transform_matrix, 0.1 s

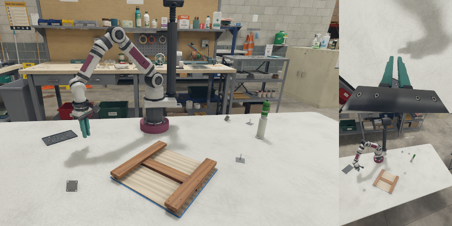R 177 -338 824, -11 0 -99, 84 -53 -9, 11. Camera 1093 -66 1278, -92 13 -36, 13 99 2
matrix: 0.530 0.841 -0.108 0.177 0.846 -0.534 -0.001 -0.338 -0.059 -0.091 -0.994 0.824; gripper: 0.011

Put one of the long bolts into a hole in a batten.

matrix: 0.649 0.752 -0.117 0.152 0.755 -0.655 -0.028 -0.374 -0.098 -0.070 -0.993 0.821
